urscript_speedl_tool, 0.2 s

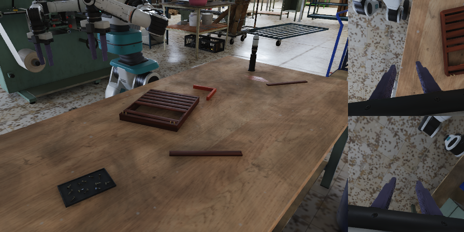R -714 432 1436, 1 100 3, 94 0 -33, 52. L -351 341 1222, 0 100 0, 91 0 -41, 51. Base. Camera 559, 0 47 88, 100 0 0

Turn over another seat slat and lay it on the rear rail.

speedl(in_tool([0.000, 0.000, 0.000, 0.00, 0.00, 0.00]), a=5) # right
rq_move(152) # right
speedl(in_tool([0.000, 0.000, 0.000, 0.00, 0.00, 0.00]), a=5) # left
rq_move(152) # left
set_base([-0.289, 0.000, 0.00])
